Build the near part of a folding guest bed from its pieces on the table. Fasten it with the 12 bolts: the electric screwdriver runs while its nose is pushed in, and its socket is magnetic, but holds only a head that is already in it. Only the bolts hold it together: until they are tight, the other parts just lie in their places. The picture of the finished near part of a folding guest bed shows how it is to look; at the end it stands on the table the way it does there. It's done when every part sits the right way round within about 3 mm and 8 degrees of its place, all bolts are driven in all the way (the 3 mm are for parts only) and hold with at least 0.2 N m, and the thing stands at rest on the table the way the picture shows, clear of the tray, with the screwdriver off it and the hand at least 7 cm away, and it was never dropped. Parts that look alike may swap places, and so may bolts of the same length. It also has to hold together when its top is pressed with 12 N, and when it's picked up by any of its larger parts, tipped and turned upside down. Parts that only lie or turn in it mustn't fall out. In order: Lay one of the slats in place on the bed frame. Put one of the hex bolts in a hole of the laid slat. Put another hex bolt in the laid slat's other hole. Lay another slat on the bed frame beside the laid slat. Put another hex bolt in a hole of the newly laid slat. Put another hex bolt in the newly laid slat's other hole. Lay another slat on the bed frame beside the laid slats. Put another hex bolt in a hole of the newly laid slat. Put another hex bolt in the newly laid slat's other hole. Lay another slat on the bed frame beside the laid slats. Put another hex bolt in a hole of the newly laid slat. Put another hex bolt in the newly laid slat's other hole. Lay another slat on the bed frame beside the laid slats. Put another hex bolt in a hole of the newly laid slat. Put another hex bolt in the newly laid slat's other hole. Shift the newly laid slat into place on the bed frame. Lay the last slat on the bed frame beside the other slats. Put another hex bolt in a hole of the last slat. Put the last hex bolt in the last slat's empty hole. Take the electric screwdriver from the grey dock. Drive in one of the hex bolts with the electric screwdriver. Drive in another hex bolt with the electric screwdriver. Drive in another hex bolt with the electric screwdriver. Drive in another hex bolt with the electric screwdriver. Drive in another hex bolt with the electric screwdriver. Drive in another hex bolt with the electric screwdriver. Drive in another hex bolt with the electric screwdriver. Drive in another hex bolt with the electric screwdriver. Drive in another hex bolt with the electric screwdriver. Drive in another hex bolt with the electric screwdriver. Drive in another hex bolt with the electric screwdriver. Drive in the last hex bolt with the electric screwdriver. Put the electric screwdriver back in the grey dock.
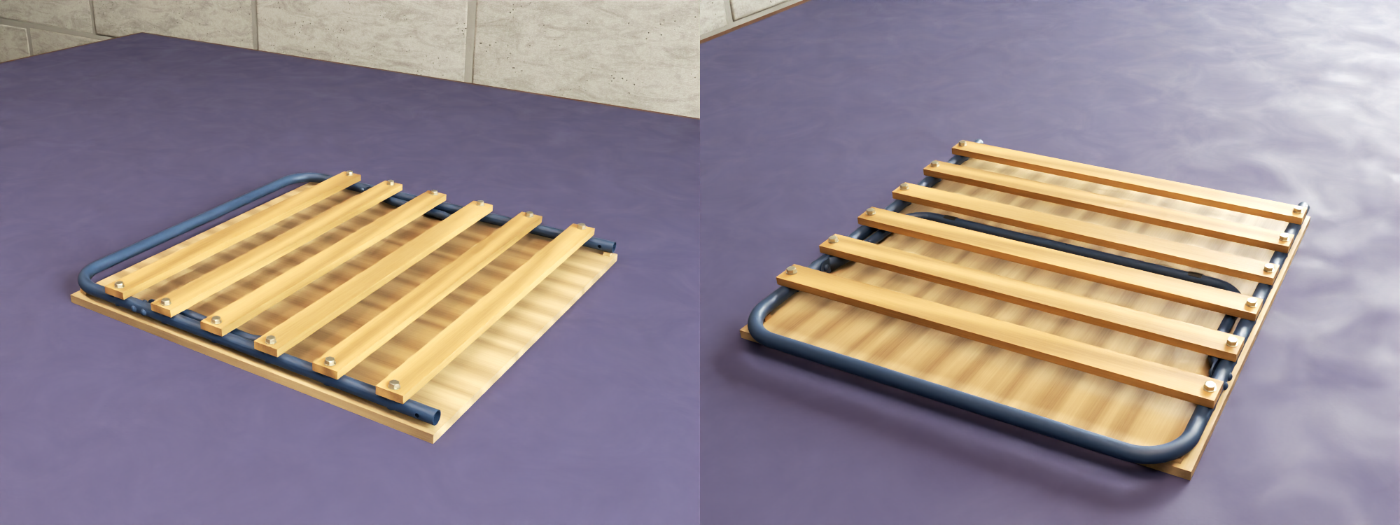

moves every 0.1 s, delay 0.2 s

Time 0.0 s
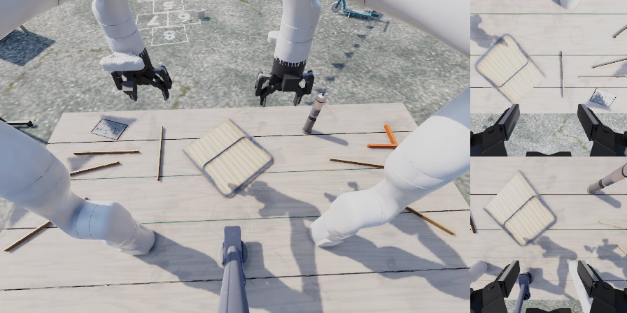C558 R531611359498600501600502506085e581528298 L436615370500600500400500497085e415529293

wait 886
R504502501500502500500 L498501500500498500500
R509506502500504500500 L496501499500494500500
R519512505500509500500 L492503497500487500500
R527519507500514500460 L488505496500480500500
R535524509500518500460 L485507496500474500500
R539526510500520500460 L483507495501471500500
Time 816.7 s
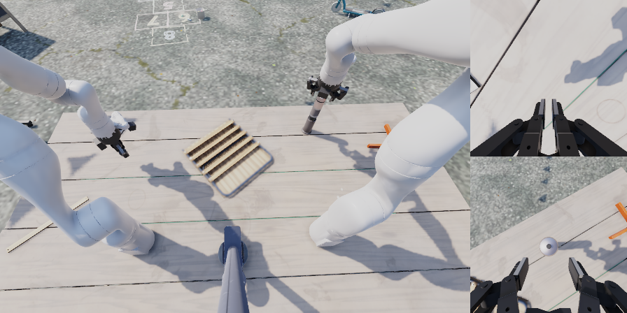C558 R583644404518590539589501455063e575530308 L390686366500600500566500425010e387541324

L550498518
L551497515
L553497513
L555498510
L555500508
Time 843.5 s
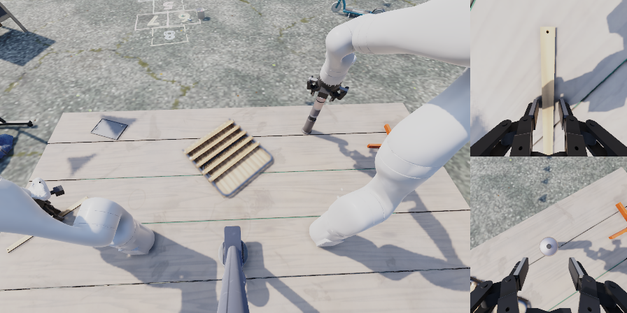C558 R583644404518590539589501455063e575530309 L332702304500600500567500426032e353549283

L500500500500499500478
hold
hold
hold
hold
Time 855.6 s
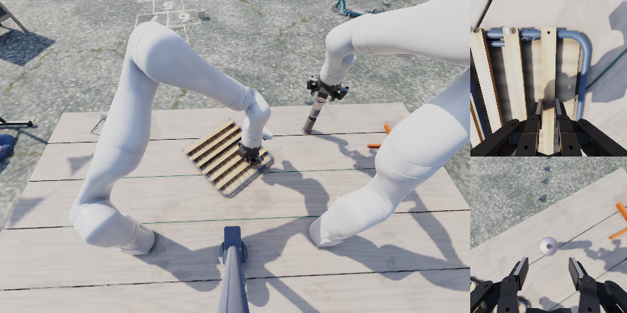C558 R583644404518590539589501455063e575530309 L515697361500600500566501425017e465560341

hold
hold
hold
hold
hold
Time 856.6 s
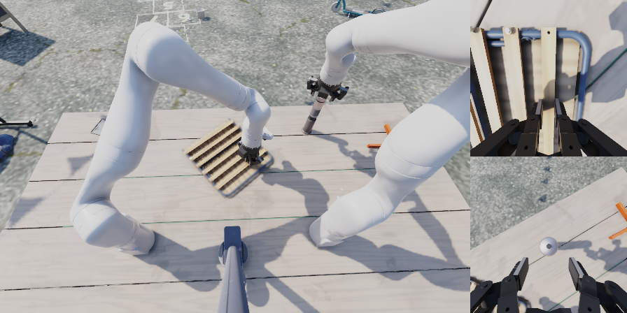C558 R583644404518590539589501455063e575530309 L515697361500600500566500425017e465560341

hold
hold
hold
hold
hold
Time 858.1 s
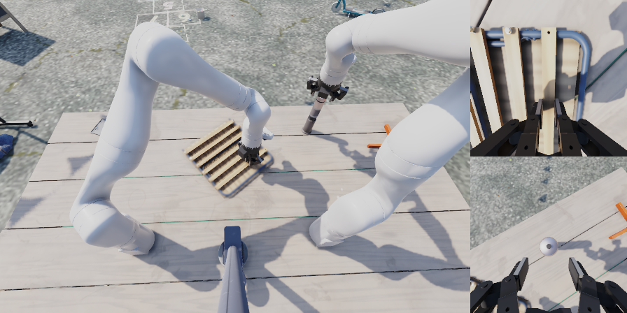C558 R583644404518590539589501455063e575530309 L515697361500600500566500425017e465560341

hold
hold
hold
hold
hold
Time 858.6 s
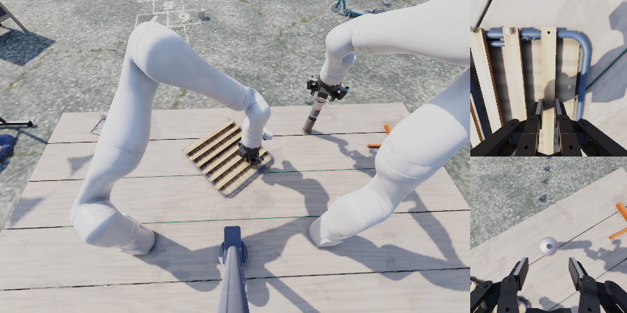C558 R583644404518590539589501455063e575530309 L515697361500600500566500425017e465560341

hold
hold
hold
hold
L500501500500500500515
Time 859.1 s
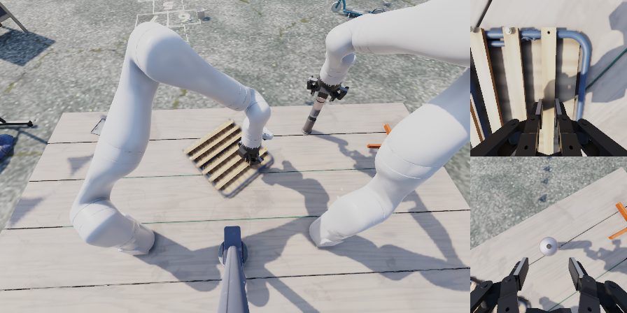C558 R583644404518590539589501455063e575530309 L515697361500600500566500425017e465560341

L500501500500500500508
hold
hold
L500497500
L500492500
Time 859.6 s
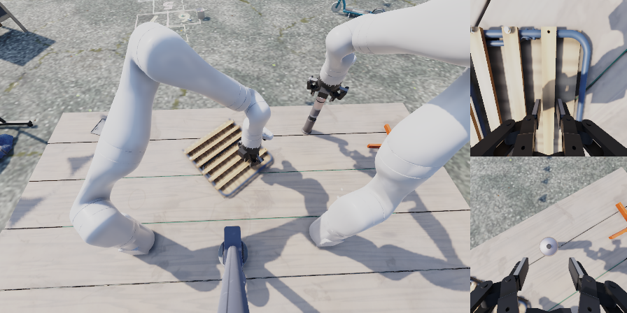C558 R583644404518590539589501455063e575530308 L515698361500600500566500425025e465561341

L498486501
L489482505500503500500
L477480509500506500500
L463481513500509500500e463485506
L454484515499512500485
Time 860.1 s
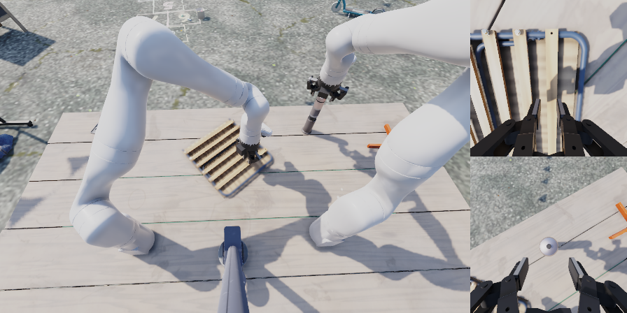C558 R583644404518590539589501455063e575530308 L510691363500600501562501422025e459556340

L448489518499514500500
L447492518499514500500
L447494518500514500500
L447495519500514500500
L446497519500514500500
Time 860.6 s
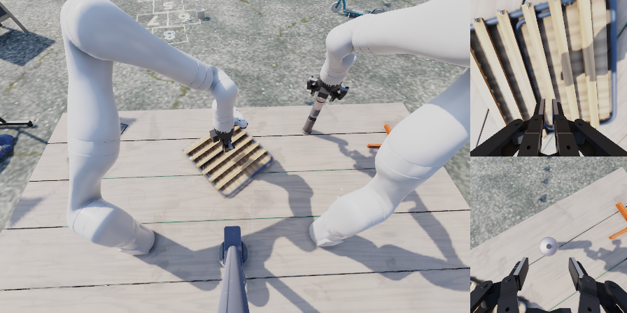C558 R583644404518590539589501455063e575530308 L484685372500600501542500409010e437549343

L446497520500514500500
L447497520500514500500
L447497519499514501500
L446498517499514501500
L446499516500514500500
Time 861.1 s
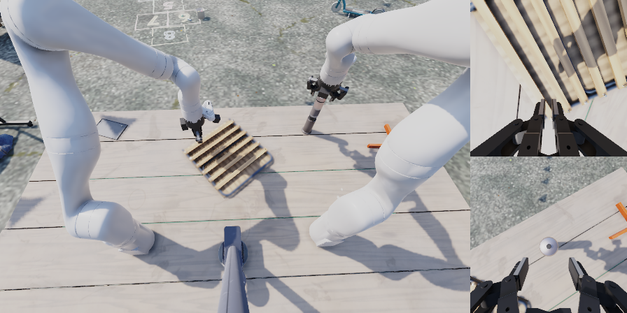C558 R583644404518590539589501455063e575530308 L455683382500600500517500401010e416547344

L446500516500514500500
L446500518501513500500
L448501519501513499500
L448502518502514499500
L449503517502514499500
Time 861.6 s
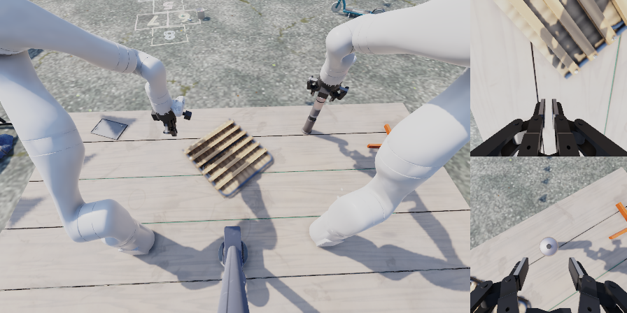C558 R583644404518590539589501455063e575530308 L427682391501600502492502400010e396549343

L448502517503513498500
L447502518503513498500
L446504517503513498500
L446505518504513498500
L444507518504513498500
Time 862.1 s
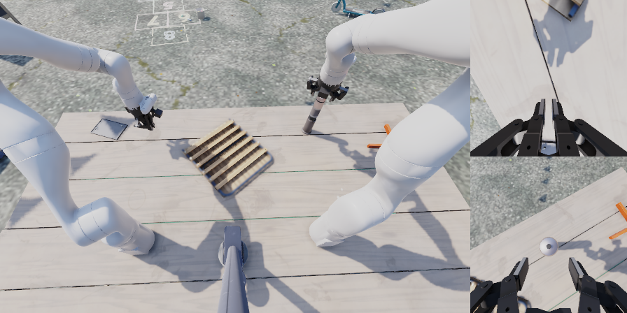C558 R583644404518590539589501455063e575530308 L400684401505600506467507406010e375554339

L446507518504513499500
L448506518505513499500
L450508517505513499500
L453512516504512499500
L462515514503509500500
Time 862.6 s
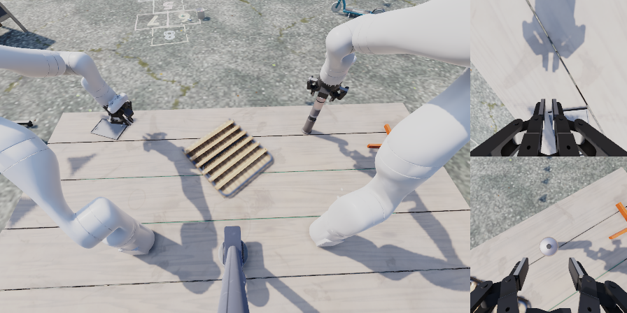C558 R583644404518590539589501455063e575530308 L372687410510599512446515417010e354566335

L472517511503507500500
L485515507
L494512502501501500500
L500506501501500500500
hold
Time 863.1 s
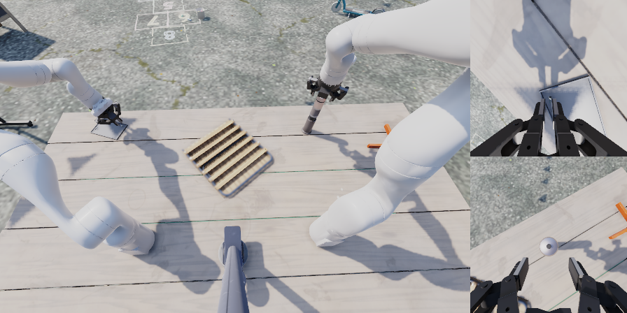C558 R583644404518590539589501455063e575530308 L360695415512598514438519424010e345576336

hold
hold
hold
hold
hold
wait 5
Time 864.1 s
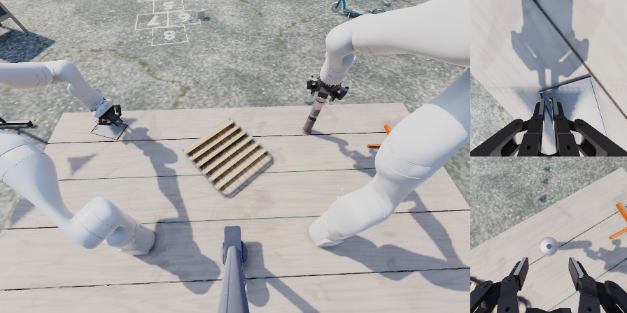C558 R583644404518590539589501455063e575530308 L360696415512598515438519424010e345576336

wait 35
L501504500
L501508501499498499500
L501512500
L500510501
L501508500
L501506500
L500503500500499500500
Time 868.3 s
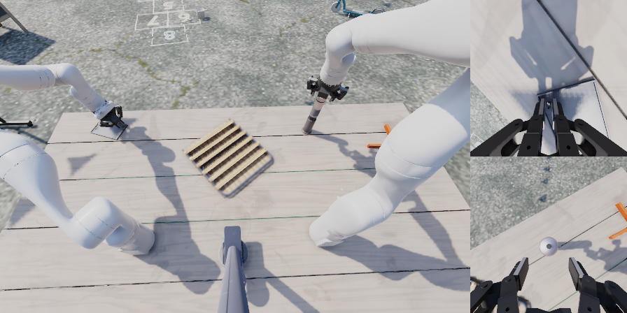C558 R583644404518590539589501455063e575530309 L360700415513598514439519423010e344579338

hold
L500501500
L500501500500500500497
hold
hold
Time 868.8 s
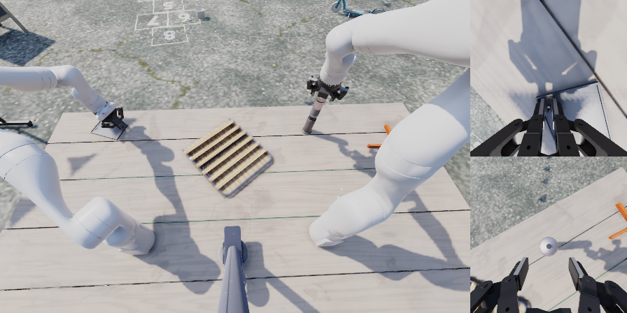C558 R583644404518590539589501455063e575530309 L360701415513598514440519422010e344579338

L501501500500501500497
hold
L500501500500500500500
L500501500
hold
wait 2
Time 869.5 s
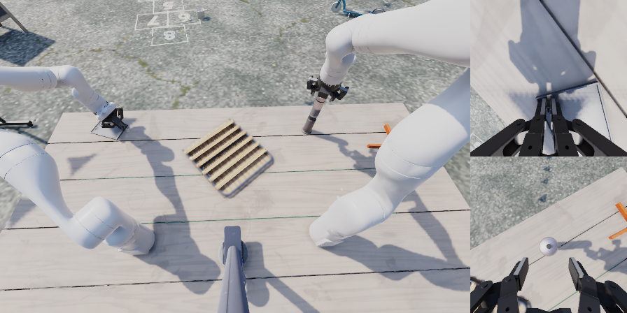C558 R583644404518590539589501455063e575530309 L360701415513598514440519422006e344579338

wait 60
L500500500
L500495499
L502489498499501500500
L509481494497504497500
L519478489494508494500
L529480480490512491500
L539483475487515489500
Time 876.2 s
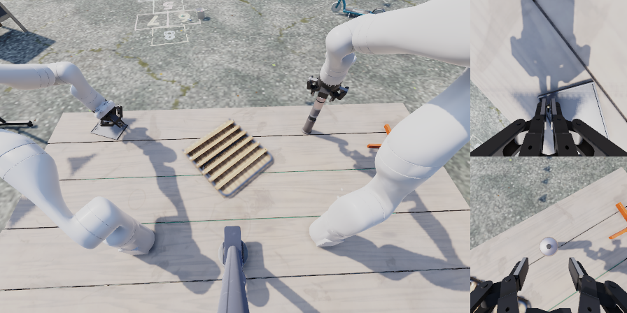C558 R583644404518590539589501455063e575530309 L363696413516598511437518424006e344577336

L545488471485517488500
L547490470484517489500
L546492469483516490500
L546494469483516491500
L546495470483515492500e514520529
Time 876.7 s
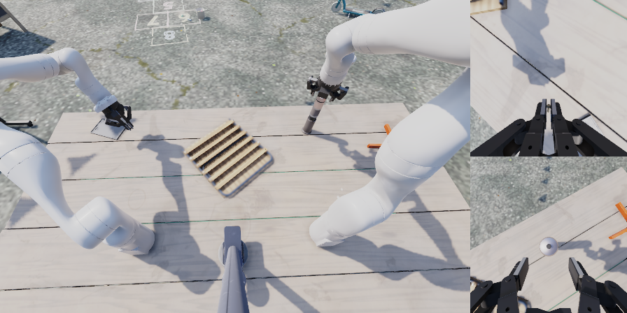C558 R583644404518590539589501455063e575530309 L383688400532593482422515440006e346583344

L546495470484514493500
L546496469484513494500
L546496469484512495500
L545497469485512496500
L544497469486511496500
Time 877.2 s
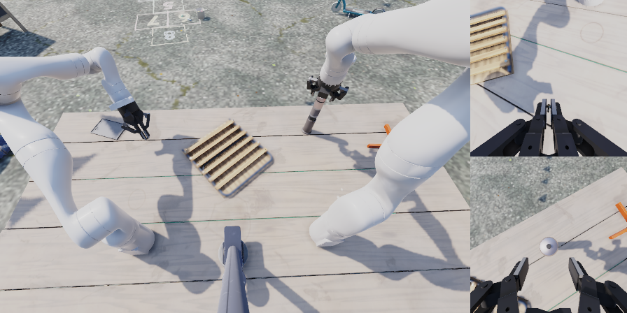C558 R583644404518590539589501455063e575530309 L407686384535579449410511457006e356591359

L544497470486510497500
L544497471486509498500
L545498472488508498500
L544500472489507498500
L544501471489507499500
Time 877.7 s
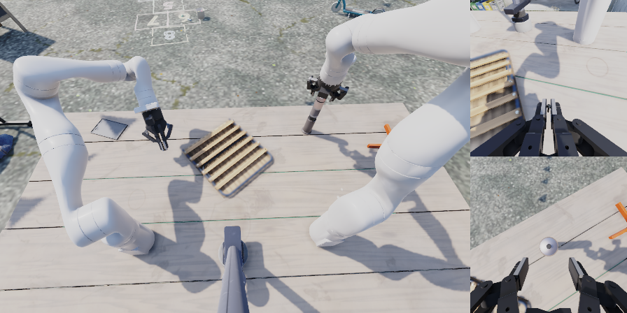C558 R583644404518590539589501455063e575530309 L431684368526562426404507472006e370599372

L544501471490506499500
L544502471491505499500
L543502471492505500500
L544504471493504500500
L544506472494503500500
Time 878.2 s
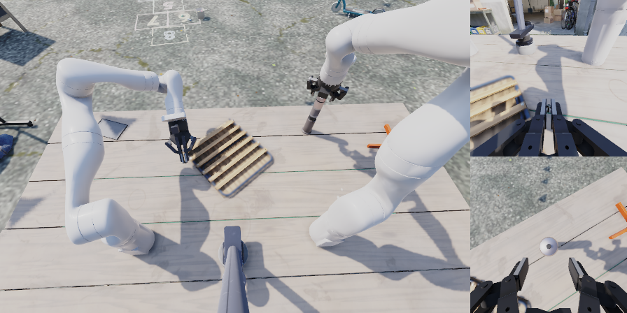C558 R583644404518590539589501455063e575530309 L454685353518547413402505482006e388608381

L542508472495502501500
L540509473495502501500
L532512479497501500500
L525514483498500500500
L515513490
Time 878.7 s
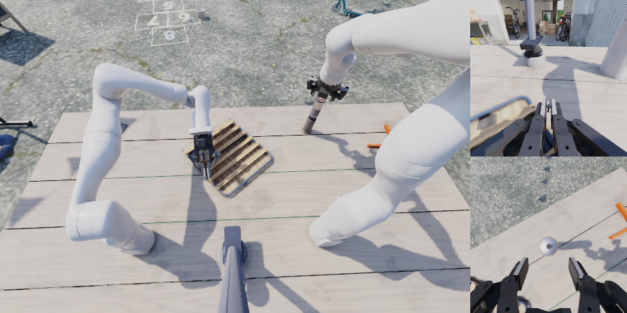C558 R583644404518590539589501455063e575530309 L476689338512538408401501488006e406617387

L507512496
L501507501500500500500
hold
hold
hold
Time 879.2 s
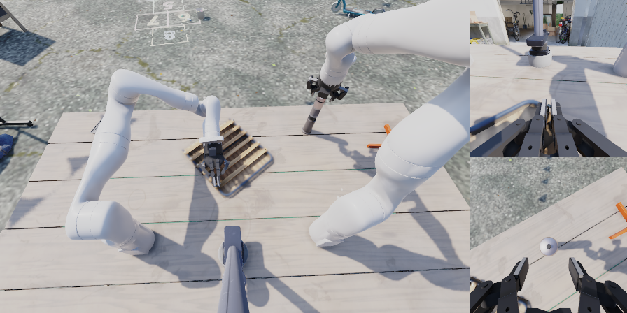C558 R583644404518590539589501455063e575530308 L481694335511536408401501488006e410621388

hold
hold
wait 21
L500501501
L500504502
L500506501
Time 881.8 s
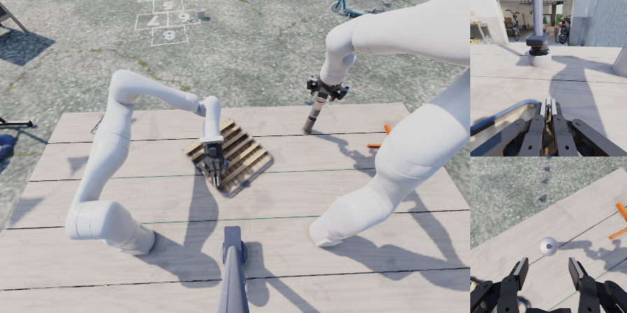C558 R583644404518590539589501455063e575530309 L481694335511537408401501488006e410621387

L501505498
L501503497
L500502499
L500502501
L500501502
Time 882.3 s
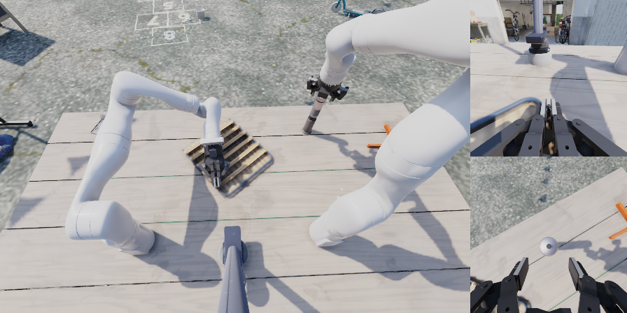C558 R583644404518590539589501455063e575530308 L481696335511537408401501488006e410623388

hold
hold
hold
hold
hold
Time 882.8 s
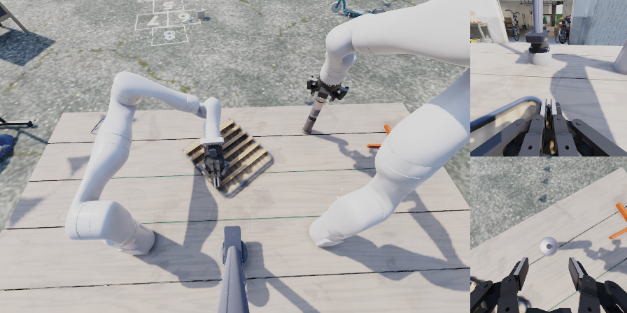C558 R583644404518590539589501455063e575530309 L481696335511536408401501488006e410623388

hold
hold
hold
hold
hold
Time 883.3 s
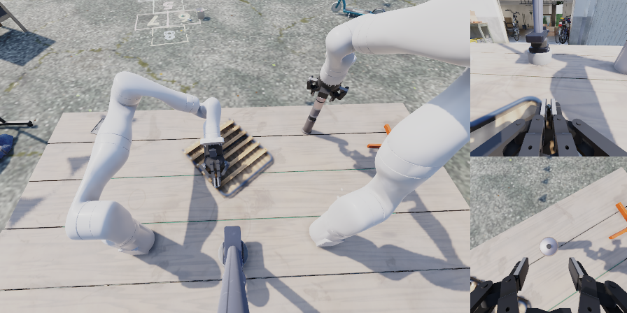C558 R583644404518590539589501455063e575530309 L481696335511537408401501488006e410623388

hold
hold
hold
hold
hold
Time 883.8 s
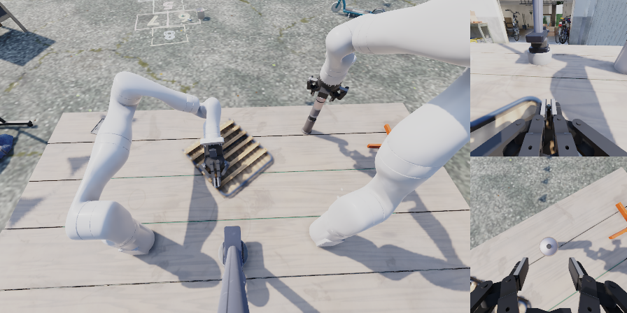C558 R583644404518590539589501455063e575530309 L481696335511537408401501488006e410623388

hold
hold
hold
hold
hold
hold
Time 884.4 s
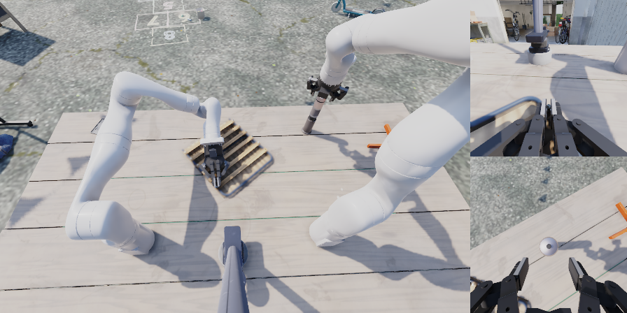C558 R583644404518590539589501455063e575530309 L481696335511537408401501488006e410623388

hold
hold
hold
hold
hold
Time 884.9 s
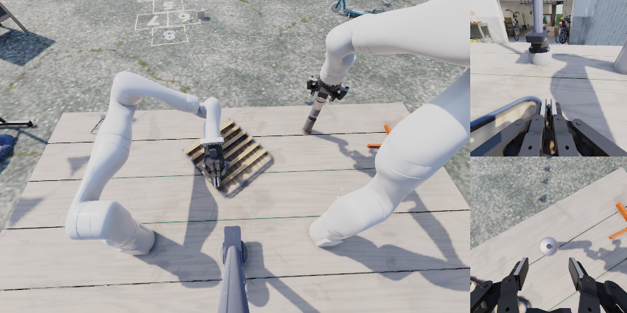C558 R583644404518590539589501455063e575530309 L481696335511537408401501488006e410623388

hold
hold
hold
hold
hold
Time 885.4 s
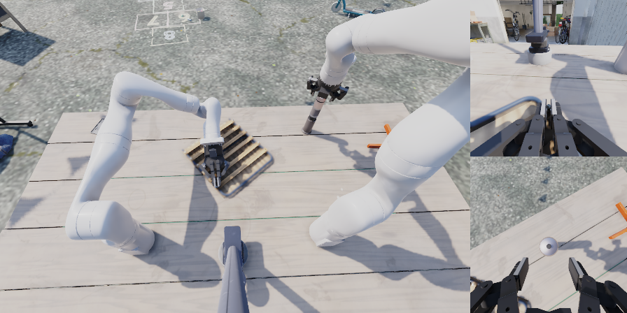C558 R583644404518590539589501455063e575530309 L481696335511537408401501488006e410623388

hold
hold
hold
hold
hold
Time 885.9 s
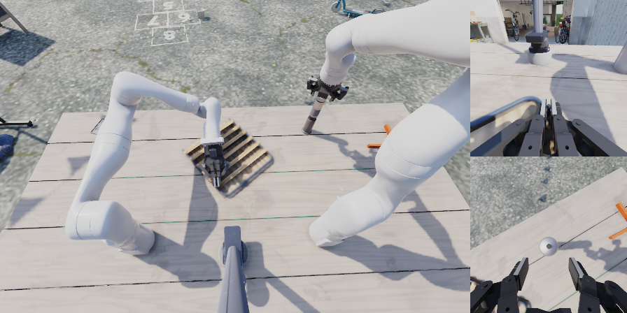C558 R583644404518590539589501455063e575530309 L481696335511537408401501488006e410623388

hold
hold
hold
hold
hold
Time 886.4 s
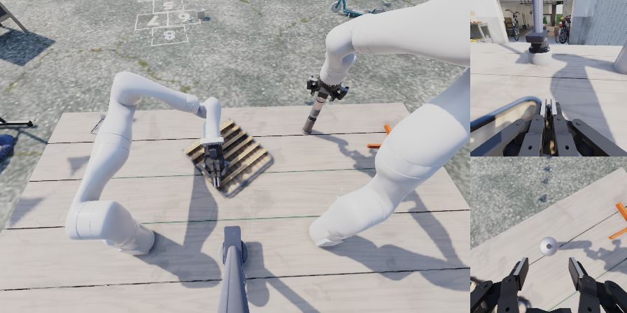C558 R583644404518590539589501455063e575530309 L481696335511537408401501488006e410623388

hold
hold
hold
hold
hold
